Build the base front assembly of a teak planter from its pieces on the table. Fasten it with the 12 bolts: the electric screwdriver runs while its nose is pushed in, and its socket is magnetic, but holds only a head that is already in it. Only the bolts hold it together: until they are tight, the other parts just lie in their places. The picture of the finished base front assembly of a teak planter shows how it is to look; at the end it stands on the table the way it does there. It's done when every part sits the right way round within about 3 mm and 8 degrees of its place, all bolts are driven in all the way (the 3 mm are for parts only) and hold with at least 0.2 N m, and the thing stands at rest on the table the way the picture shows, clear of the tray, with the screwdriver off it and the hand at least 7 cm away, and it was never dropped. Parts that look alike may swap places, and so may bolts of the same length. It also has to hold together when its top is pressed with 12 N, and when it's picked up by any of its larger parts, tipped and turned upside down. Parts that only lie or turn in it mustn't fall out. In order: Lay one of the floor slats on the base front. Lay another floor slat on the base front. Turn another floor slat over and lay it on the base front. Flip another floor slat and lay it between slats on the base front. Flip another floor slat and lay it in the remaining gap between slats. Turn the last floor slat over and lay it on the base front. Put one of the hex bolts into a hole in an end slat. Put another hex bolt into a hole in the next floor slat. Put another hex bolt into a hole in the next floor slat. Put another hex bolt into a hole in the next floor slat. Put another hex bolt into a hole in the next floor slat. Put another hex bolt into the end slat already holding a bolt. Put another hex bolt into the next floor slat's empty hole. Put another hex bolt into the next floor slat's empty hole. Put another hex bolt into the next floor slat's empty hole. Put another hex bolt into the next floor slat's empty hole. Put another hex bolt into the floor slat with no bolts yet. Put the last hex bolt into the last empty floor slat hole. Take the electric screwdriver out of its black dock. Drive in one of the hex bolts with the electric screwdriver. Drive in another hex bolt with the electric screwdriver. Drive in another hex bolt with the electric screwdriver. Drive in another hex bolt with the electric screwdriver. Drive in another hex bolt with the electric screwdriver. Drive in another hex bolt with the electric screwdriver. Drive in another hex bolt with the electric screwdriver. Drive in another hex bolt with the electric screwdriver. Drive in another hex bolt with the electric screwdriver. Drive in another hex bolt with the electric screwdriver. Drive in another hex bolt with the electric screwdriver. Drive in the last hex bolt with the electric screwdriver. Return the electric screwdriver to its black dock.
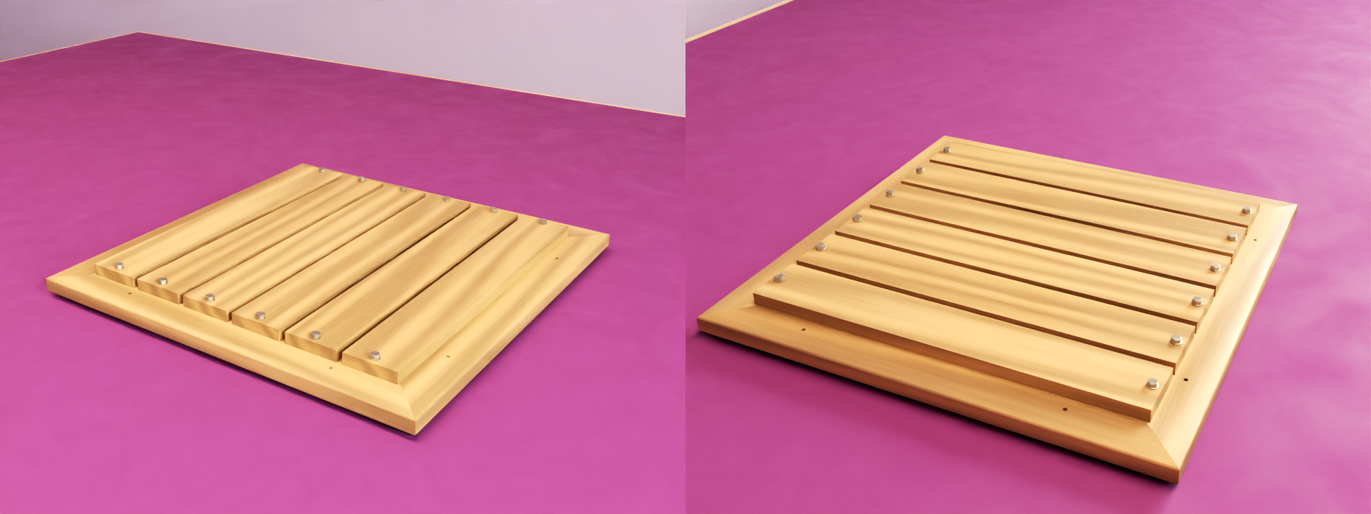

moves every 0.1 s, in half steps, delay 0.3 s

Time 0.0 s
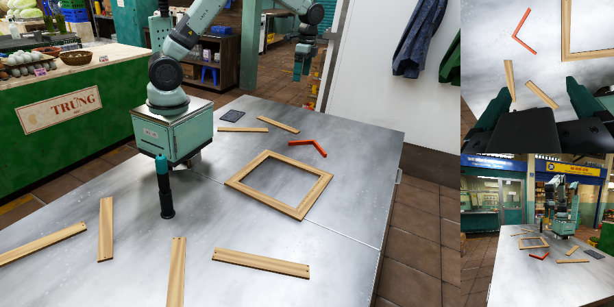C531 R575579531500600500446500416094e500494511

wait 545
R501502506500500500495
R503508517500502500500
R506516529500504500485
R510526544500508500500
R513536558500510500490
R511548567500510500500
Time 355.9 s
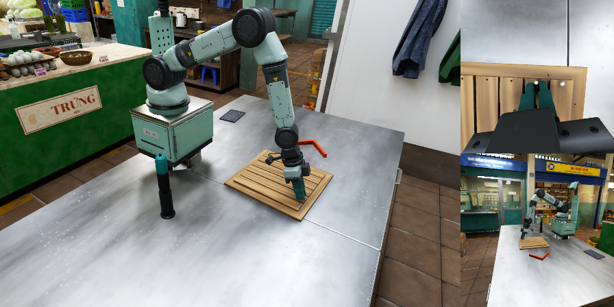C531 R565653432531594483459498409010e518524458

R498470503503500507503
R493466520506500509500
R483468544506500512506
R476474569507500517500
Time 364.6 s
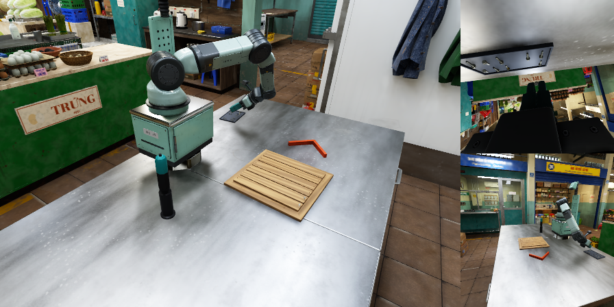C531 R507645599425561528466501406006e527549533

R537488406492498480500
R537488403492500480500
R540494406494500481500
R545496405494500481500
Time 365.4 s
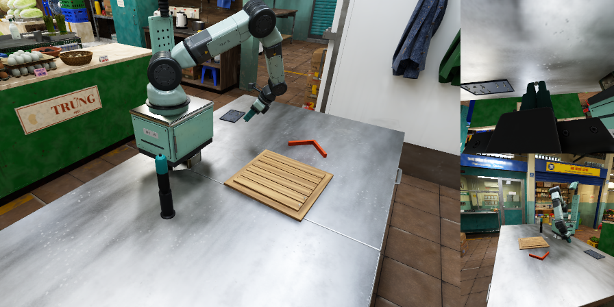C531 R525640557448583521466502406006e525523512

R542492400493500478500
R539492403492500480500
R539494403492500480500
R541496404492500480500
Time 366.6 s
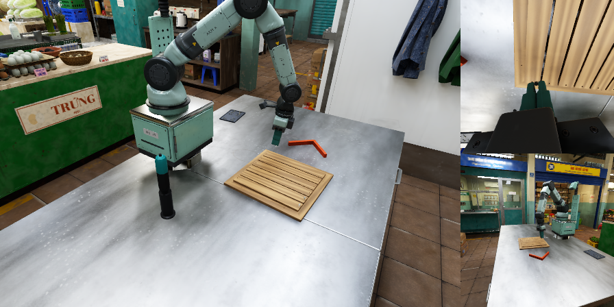C531 R551637493492599507466504406006e516508486

R543506405493502478500
R544508404493500478500
R541512404492500480500
R539516403493502478500
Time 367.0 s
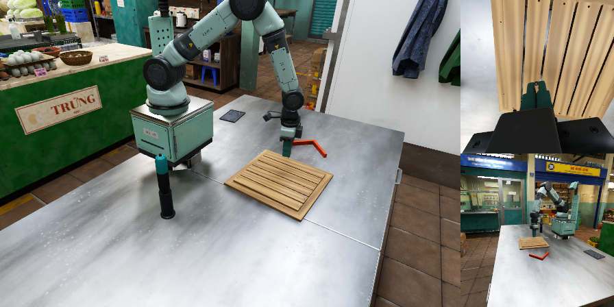C531 R559637472507600502466504406006e514509475

R532514420494502481500
R526514435494500484500
R517518458495500487500
R507522483496502488500
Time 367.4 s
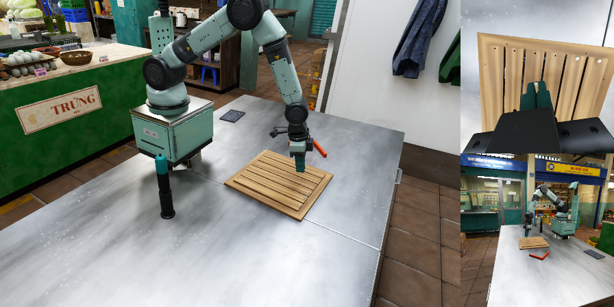C531 R568640451523597497466505406006e513514462

R501516496
hold
hold
hold
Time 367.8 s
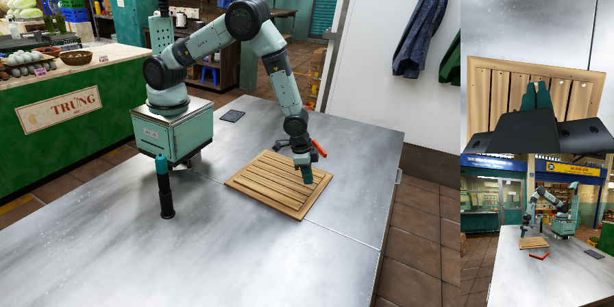C531 R572644441533594494466506406006e513519456

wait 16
R501504498
R500514497494498501500
R498520496
R500522497497500500500
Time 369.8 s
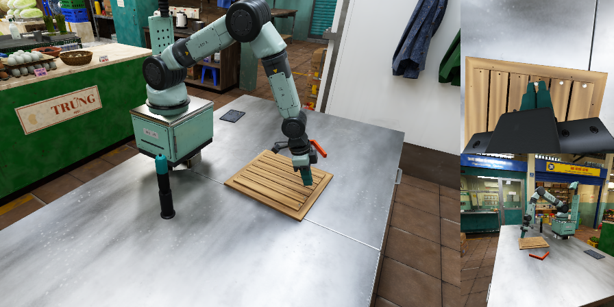C531 R572645441534594494466506406006e513519456

R501520498
R500518500
R500514500
R500510500
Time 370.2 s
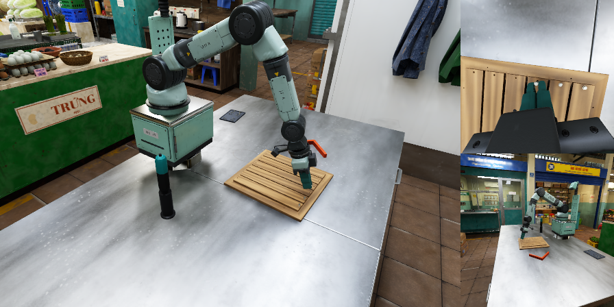C531 R572648440534594491467503406006e516522457

R500506500
hold
hold
hold
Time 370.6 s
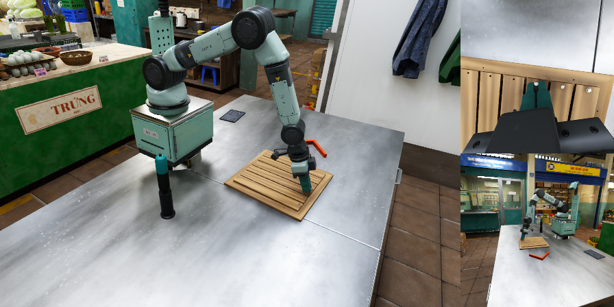C531 R572652440534594491467503406006e517524457

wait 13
R498502499
R500496500
R500492500
hold
hold
hold
hold
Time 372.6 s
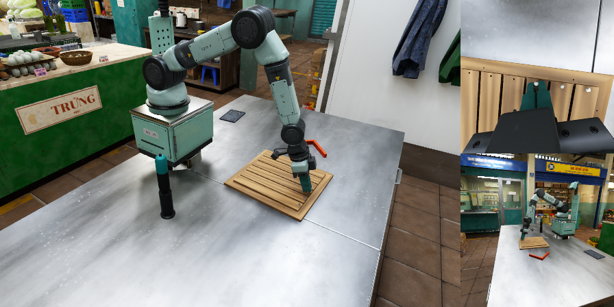C531 R572651440534594491467503406006e517523457

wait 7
R498502499
hold
R498504499
R500504500
R500504500
R500504500
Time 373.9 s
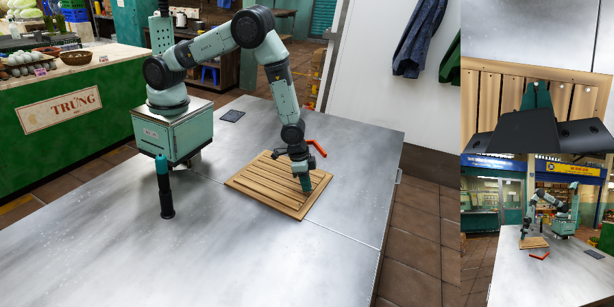C531 R572651440534594491467503406006e517523457

R500504500
R500504500
hold
hold
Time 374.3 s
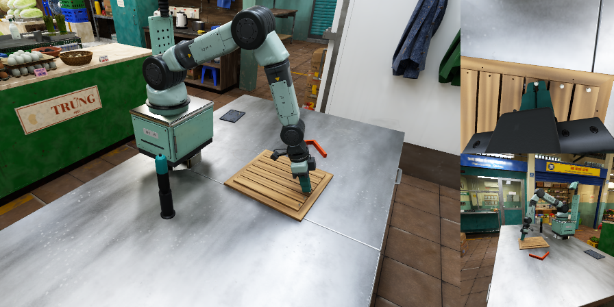C531 R572652440534594491467503406006e517524457

hold
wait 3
R500500500
hold
hold
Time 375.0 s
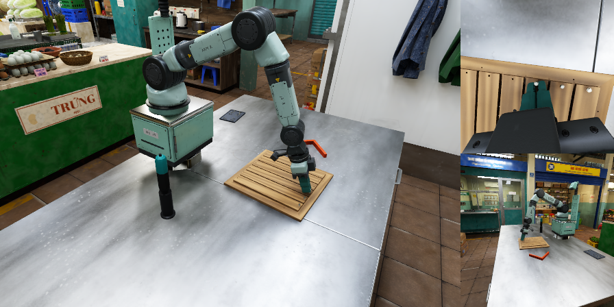C531 R572652440533594491467503406006e517524457

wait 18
R500502500
R500504500500500500515
R500502500500500500504
hold
R500500500
hold
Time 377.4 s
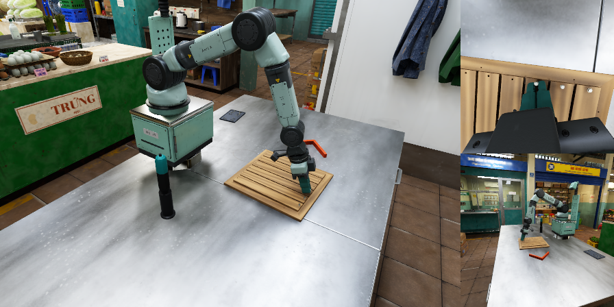C531 R572653440533594491467503406006e517525457

hold
R500498500
R500492500
R499482502
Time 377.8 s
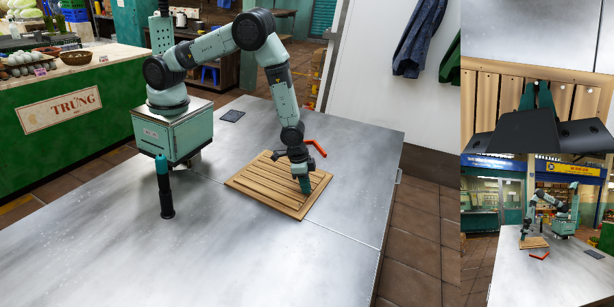C531 R572653440534594491467503406010e518525457

R498470503501500506500
R494464515503500510503
R488466538505502513500
R481472565506502519506
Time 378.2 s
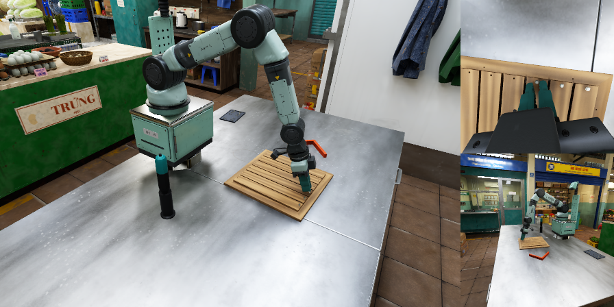C531 R572650441533594491467503406010e517523457

R476480586507502522500
R471486597508502520504
R469490598508500520500
R471490600508500520500
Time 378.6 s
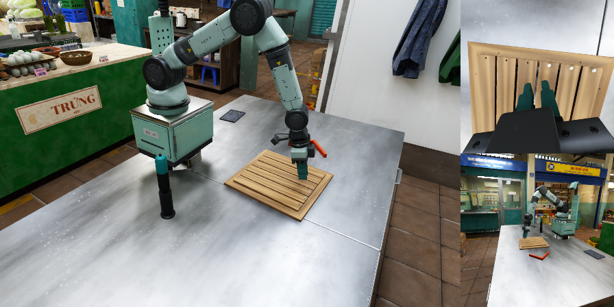C531 R569643451522597495465502406016e516516464

R470490601508502520500
R467490599508502520504
R464490602509502521500
R465492598509502521500
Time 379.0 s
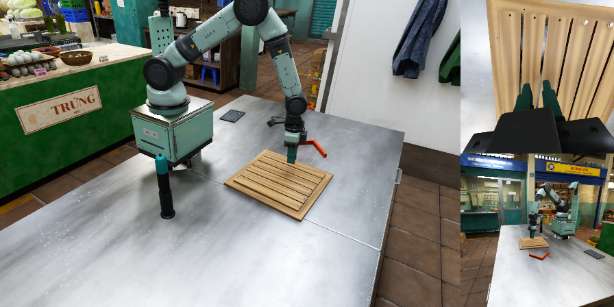C531 R562640473507600500464502407020e517512477

R468496600508500520500e507502552
R473500596508500520500
R473502601509502521500
R470502601509502521500
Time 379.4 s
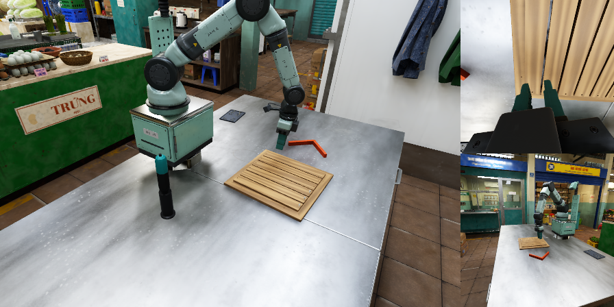C531 R554638495491599506463502407024e518510488

R471500602508502520500
R470498601508502520500
R469500596509502519500
R467500594509502519500
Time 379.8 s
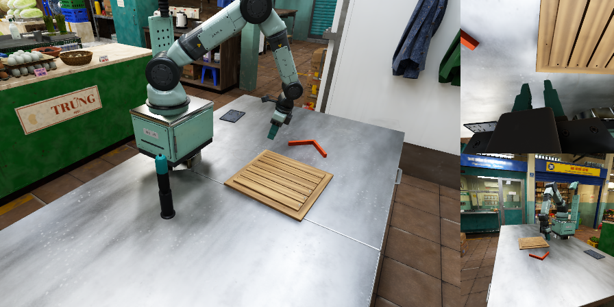C531 R548639517476596512461502408024e520513498

R467500594508500520500
R469500596511500520500
R470500594511502520500
R471502597508502520500
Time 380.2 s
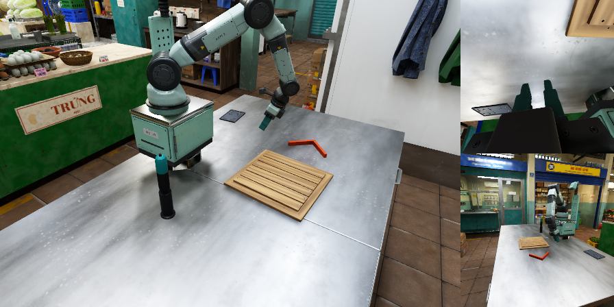C531 R540638539462591518460501408024e522517507

R470506601508502520500
R471508600511502520500
R472510598511502520500
R473510596509502519500
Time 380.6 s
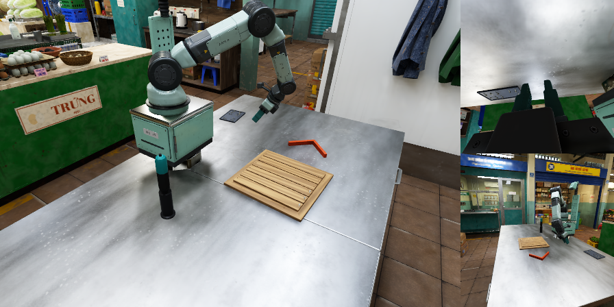C531 R534639560449583523459500409024e525524515

R472508598509502519500
R471508600509502519500
R470512601511504520500
R469514598511504520500
